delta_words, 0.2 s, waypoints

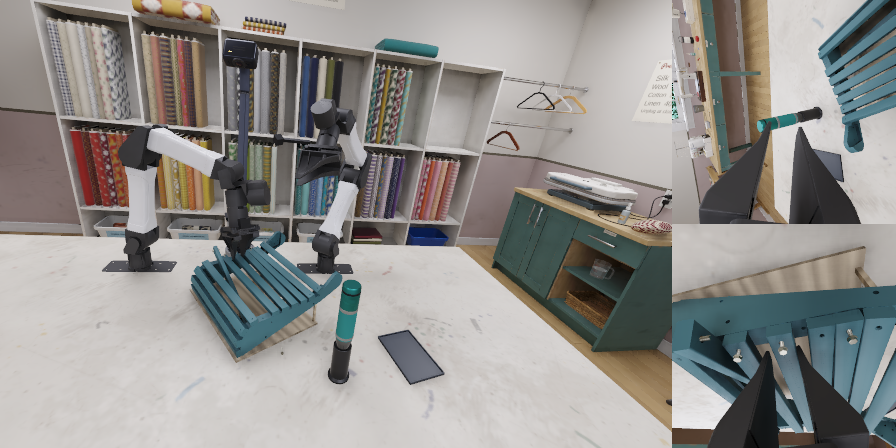R -251 457 810, 18 94 -28, 78 3 62, 24. L -74 190 758, -12 59 -80, 12 81 58, 24. Camera 556, 4 37 93, 99 -11 0

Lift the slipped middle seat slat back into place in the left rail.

R up 2 tipaway 0 open 5 L right 0 tipaway 0
